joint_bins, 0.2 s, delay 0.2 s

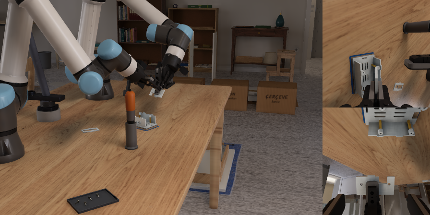R joints 20 13 134 190 56 148, 457 8 167, 33 72 -62, -91 42 1, 83. L joints 11 14 110 113 53 -17, 484 51 148, -26 -56 -79, -34 -71 61, 2. Camera 910 -1528 524, -25 93 -27, 97 26 0

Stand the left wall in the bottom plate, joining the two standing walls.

128 127 128 128 128 128 247 128 128 128 128 128 128 0
